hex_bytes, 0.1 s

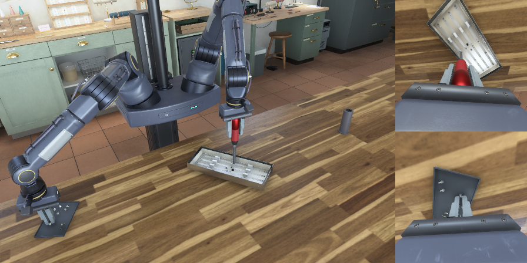R -533 727 653, -1 100 5, -95 0 -32, 6. L 108 585 915, -1 100 2, -95 0 -32, 35. Base. Camera 742, -3 53 85, 100 6 0

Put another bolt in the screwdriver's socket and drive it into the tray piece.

800800800800800800FFF800800800800800800C5B800800800
